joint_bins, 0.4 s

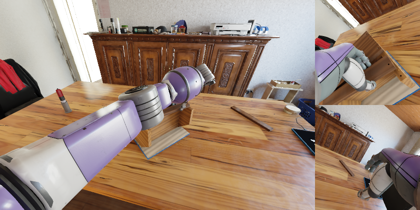R joints 43 94 -23 121 35 -27 68, 539 -350 302, 51 13 -85, 86 0 52, 59, tips 15 9 124, 24 83 126, 6 84 125, -10 41 66. L joints 108 5 -70 31 31 -93 78, 700 195 209, -9 7 -99, -52 -85 -1, 41, tips 15 -19 124, 23 -75 126, 6 -75 125, -10 -40 66. Torso joints 428. Base. Head 27 33. Camera 166 40 570, 74 38 -55, 46 -89 0

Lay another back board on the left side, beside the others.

128 129 127 128 127 129 130 157 128 128 128 128 128 128 128 128 128 128 128 128 117 146 117 185 106 109 168 128 128 128 128 128 128 128 128 127 128 128 128 128 128 128 128 128 128 128
